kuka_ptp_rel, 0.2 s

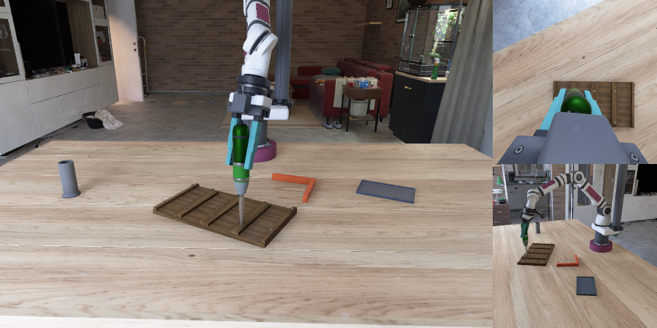R joints -2 41 76 -29 57 27, 547 -21 168, 27 -17 -95, -53 -85 0, 35. Camera 1231 17 410, -94 -3 -34, -3 100 0

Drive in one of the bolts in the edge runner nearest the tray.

PTP_REL {A1 -0.01, A2 -0.15, A3 -0.24, A4 -0.06, A5 0.46, A6 -0.24}
GRIP(25.6)
